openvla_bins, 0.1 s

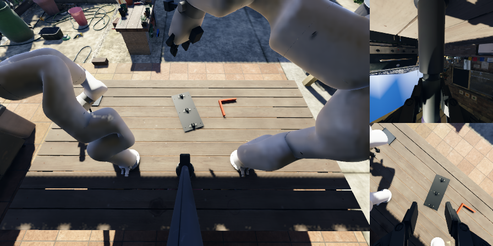R -19 -294 503, -28 18 94, 75 -57 33, 52. L -682 -34 750, -72 69 -7, 67 66 -34, 29. Camera 788, 0 -46 -89

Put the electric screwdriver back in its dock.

128 128 128 128 128 128 148 128 128 128 128 127 128 161
